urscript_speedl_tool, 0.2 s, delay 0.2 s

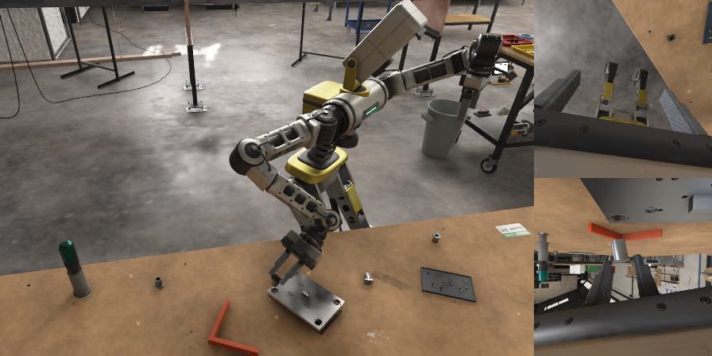R 49 830 740, -67 47 -58, 72 22 -65, 29. L 653 525 1169, 1 100 0, -63 0 -78, 110. Base. Camera 925, 1 57 82, 100 -2 0

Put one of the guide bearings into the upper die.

speedl(in_tool([0.018, 0.006, 0.011, 0.00, 0.00, 0.00]), a=5) # right
rq_move(254) # right
speedl(in_tool([0.000, 0.000, 0.000, 0.00, 0.00, 0.00]), a=5) # left
rq_move(0) # left
set_base([0.000, 0.000, 0.00])
